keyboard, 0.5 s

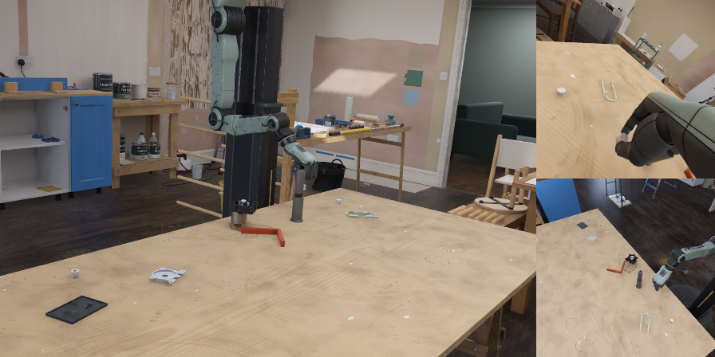R 174 511 2203, 0 100 -1, 84 -1 -54, 4, tips 20 41 148, 21 74 150, 9 54 76, -14 51 67. Base. Camera 615, 1 22 98, 100 -7 0

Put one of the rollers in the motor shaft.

> a40 r78 s51 e8 x4
